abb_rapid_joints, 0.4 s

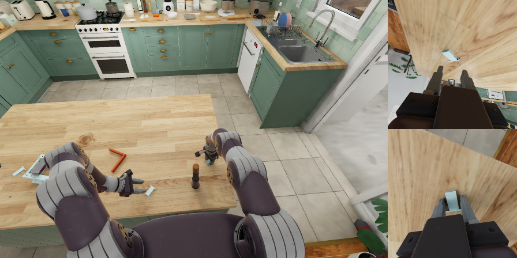R joints -4 91 10 46 0 33 65, 544 -154 12, 0 0 -100, -88 -48 0, 38. L joints 34 69 30 80 70 41 2, 385 244 71, 18 -62 -76, 96 27 0, 44. Torso joints 850. Base. Camera 21 -6 962, 64 -6 -76, -9 -100 0
T_ROB_R: MoveAbsJ [-4.1,91.2,9.7,46.4,-0.1,32.6,65.4], vmax, fine, tool0;
T_ROB_R: g_MoveTo 37.7;
T_ROB_L: MoveAbsJ [34.3,68.9,29.9,79.6,69.7,40.6,2.3], vmax, fine, tool0;
T_ROB_L: g_MoveTo 44.4;
Set_torso [849.8];
Set_base [0.0,0.0,0.0];

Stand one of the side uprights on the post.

T_ROB_R: MoveAbsJ [-4.1,91.2,9.7,46.3,-0.2,32.7,65.5], vmax, fine, tool0;
T_ROB_R: g_MoveTo 40.8;
T_ROB_L: MoveAbsJ [34.4,68.8,29.9,79.6,69.8,40.6,2.2], vmax, fine, tool0;
Set_base [0.1,-0.2,0.0];
